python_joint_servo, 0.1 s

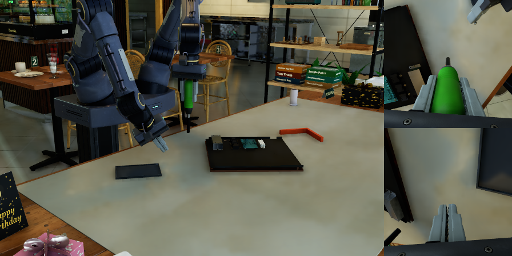R joints 7 48 -12 105 43 38 -20, 446 -155 59, 3 59 -81, -53 -67 -52, 2. L joints -30 46 6 86 -23 62 -20, 457 -37 216, -1 -1 -100, -92 -39 1, 31. Torso joints 532. Base. Camera 1395 -1073 546, -63 71 -30, 75 67 1
right.servo_j([0.121, 0.841, -0.206, 1.834, 0.752, 0.666, -0.345])
right.gripper.move(0.002)
left.servo_j([-0.517, 0.798, 0.105, 1.504, -0.407, 1.079, -0.341])
left.gripper.move(0.031)
torso.move(0.532)
base.move(0.000, 0.000, 0.000)

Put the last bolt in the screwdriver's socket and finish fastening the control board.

right.servo_j([0.203, 0.900, -0.168, 1.796, 0.862, 0.797, -0.220])
right.gripper.move(0.000)
left.servo_j([-0.557, 0.830, 0.106, 1.489, -0.406, 1.069, -0.294])
left.gripper.move(0.000)
